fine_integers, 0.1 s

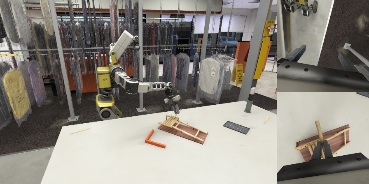R 423 -517 101, 27 -31 -91, 59 -70 41, 11. L 360 439 417, 0 0 -100, -1 100 0, 110. Base. Camera -106 -1430 630, 23 91 -34, 97 -26 -2
42296,-51712,10121,25754,9424,2108,1053,35954,43890,41665,129,-31404,-44,11000,0,0,0

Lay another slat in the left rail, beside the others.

42363,-51692,10082,25755,9430,2087,942,35956,43891,41665,130,-31390,-41,11000,-4622,1,19
